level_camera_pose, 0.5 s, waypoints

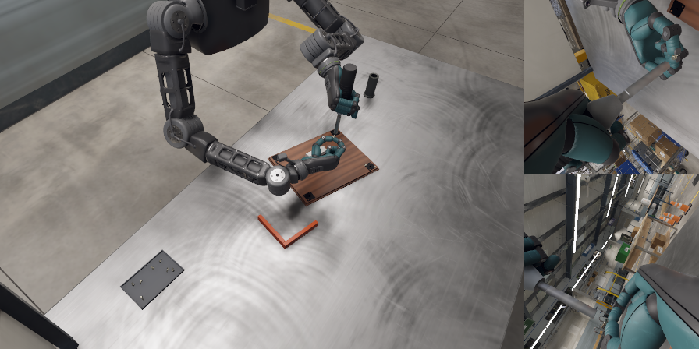R 223 779 809, 42 -24 87, 90 -2 -44, 0, tips 18 38 106, 19 51 107, 6 45 63, -10 43 56. L 276 643 772, 88 25 -39, 46 -33 82, 0, tips 36 -63 103, 20 -35 73, 5 -34 72, -9 -30 68. Base. Camera 962, 0 76 65, 100 0 0
R556695452542476587590498456000t500500500i500500500m500500500r500500500 L569661443588525461546467582000t500500500i500500500m500500500r500500500 B500500500

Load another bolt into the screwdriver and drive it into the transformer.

Rt501505497i501496497 L568663445591526468539467586000t498489493i502492480m501490481r500488479
